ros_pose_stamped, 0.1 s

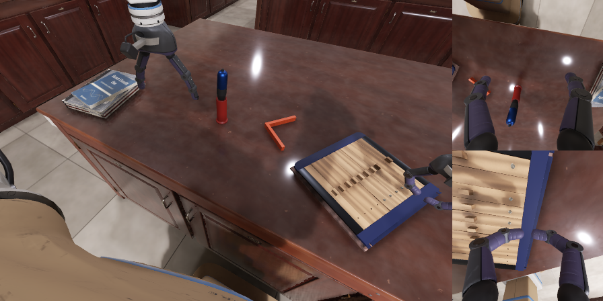R 534 -287 74, 0 0 -100, -45 -89 0, 11, tips 0 -14 130, 0 14 130. L 410 370 260, 0 0 -100, -17 99 0, 126, tips 0 75 146, 0 -74 146. Base. Head 28 50. Camera 96 37 545, 56 30 -77, 47 -88 0
right_pose: {position: {x: 0.5339, y: -0.2869, z: 0.0735}, orientation: {x: -0.973, y: 0.232, z: 0.000, w: 0.000}}
right_gripper: {position: 0.0112}
right_thumb: {thumb_x: 0.0000, thumb_y: -0.0142, thumb_z: 0.1302}
right_index: {index_x: 0.0000, index_y: 0.0136, index_z: 0.1304}
left_pose: {position: {x: 0.4098, y: 0.3696, z: 0.2599}, orientation: {x: 0.086, y: -0.996, z: 0.001, w: 0.000}}
left_gripper: {position: 0.1261}
left_thumb: {thumb_x: 0.0000, thumb_y: 0.0746, thumb_z: 0.1460}
left_index: {index_x: 0.0000, index_y: -0.0742, index_z: 0.1463}
base: {forward: 0.0000, left: 0.0000, turn_left: 0.000}
head: {pan: 0.489, tilt: 0.874}

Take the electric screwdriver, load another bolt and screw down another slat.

right_pose: {position: {x: 0.5338, y: -0.2870, z: 0.0735}, orientation: {x: -0.973, y: 0.232, z: 0.000, w: 0.000}}
right_thumb: {thumb_x: 0.0000, thumb_y: -0.0143, thumb_z: 0.1303}
right_index: {index_x: 0.0000, index_y: 0.0130, index_z: 0.1305}
left_pose: {position: {x: 0.4096, y: 0.3695, z: 0.2601}, orientation: {x: 0.086, y: -0.996, z: 0.001, w: 0.000}}
left_thumb: {thumb_x: 0.0000, thumb_y: 0.0737, thumb_z: 0.1468}
base: {forward: 0.0000, left: 0.0001, turn_left: 0.000}
head: {pan: 0.487, tilt: 0.874}
